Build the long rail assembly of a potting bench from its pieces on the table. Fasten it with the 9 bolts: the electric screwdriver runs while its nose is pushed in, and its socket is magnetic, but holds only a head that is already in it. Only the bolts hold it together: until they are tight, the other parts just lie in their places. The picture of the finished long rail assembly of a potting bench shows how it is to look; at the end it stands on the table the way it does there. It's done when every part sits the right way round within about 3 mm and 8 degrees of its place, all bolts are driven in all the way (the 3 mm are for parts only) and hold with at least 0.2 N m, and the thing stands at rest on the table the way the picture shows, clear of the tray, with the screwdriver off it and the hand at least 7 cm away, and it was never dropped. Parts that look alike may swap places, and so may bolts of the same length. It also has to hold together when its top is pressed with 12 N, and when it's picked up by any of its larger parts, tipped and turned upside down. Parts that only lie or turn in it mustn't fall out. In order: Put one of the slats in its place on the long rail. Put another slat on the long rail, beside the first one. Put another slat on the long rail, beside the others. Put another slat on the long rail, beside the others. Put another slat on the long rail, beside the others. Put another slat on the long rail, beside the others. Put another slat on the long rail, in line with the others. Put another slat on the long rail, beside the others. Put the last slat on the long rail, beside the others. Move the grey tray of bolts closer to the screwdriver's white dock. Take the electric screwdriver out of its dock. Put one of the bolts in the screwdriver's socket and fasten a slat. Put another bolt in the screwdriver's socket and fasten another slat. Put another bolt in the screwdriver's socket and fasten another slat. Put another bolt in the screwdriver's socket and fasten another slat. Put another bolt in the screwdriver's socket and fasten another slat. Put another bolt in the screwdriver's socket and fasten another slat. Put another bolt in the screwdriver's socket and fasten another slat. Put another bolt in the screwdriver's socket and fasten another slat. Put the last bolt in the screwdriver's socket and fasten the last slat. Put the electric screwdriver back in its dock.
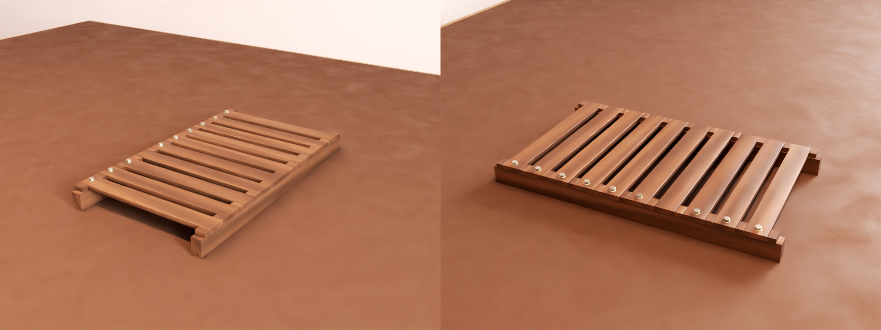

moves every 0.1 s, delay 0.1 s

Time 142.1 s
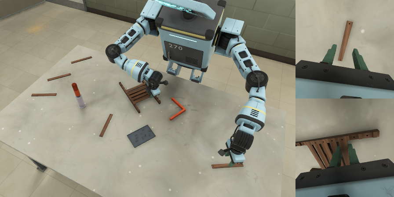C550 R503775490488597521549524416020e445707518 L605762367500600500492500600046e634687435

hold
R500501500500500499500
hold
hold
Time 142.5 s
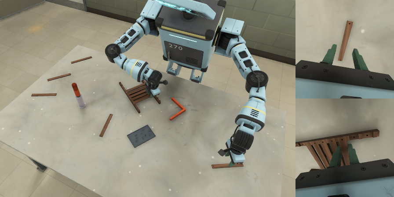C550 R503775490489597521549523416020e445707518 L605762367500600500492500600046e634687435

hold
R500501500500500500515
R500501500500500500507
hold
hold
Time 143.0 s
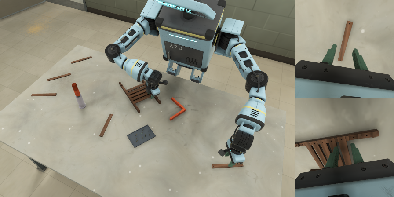C550 R503775490489597521549524416027e445707518 L605762367500600500492500600046e634687435

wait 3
R500500500
R500498499500500500519
R500494499500500499500
R500489498498500499500
R498480497496500498500
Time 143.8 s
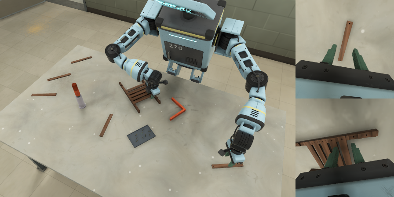C550 R503773490489597520549523416046e444705518 L605762367500600500492500600046e634687435

R495472497494500497500
R493470497493500496500
R493472498493500496500
R494479499494500497500e488486512
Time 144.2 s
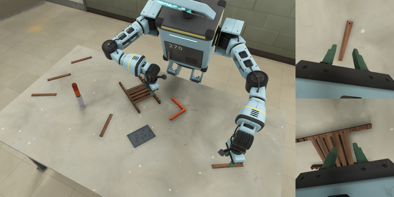C550 R501762488494599511550512414046e438700523 L605762367500600500492500600046e634687435

R496486499496500498500
R498494500
hold
R500500500
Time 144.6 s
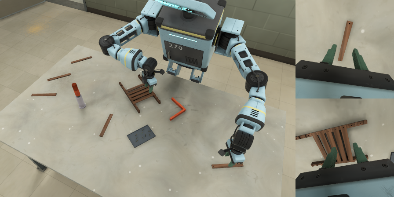C550 R500757488497600506550507414046e436697525 L605762367500600500492500600046e634687435

hold
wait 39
L500500500500500500490
L501502500
L501505501
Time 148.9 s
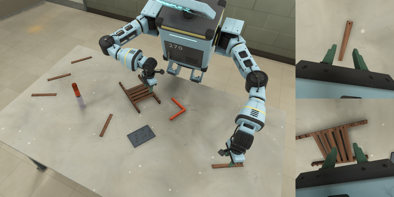C550 R500757488497600506550507414046e436697525 L605762367500600500492500600036e634687435

L503509501
L505514501
L506519501
L506522501
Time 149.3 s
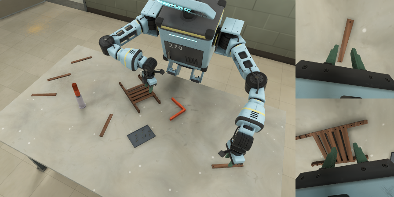C550 R500757488497600506550507414046e436697525 L607768367500600500492500600036e634690435

L506521500
L504520500
L502517500
L500513500
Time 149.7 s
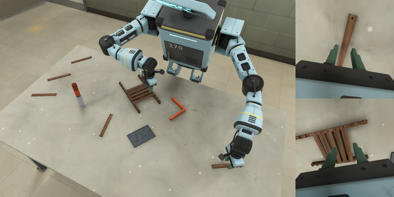C550 R500757488497600506550507414046e436697525 L609777367500600500492500600036e632695436

L500510500
L500507500
L500504500
L499502500500501500500
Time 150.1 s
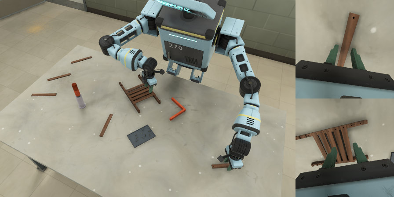C550 R500757488497600506550507414046e436697525 L609780367500600500492500600036e630697436

hold
hold
L501500500500500500464
hold
hold
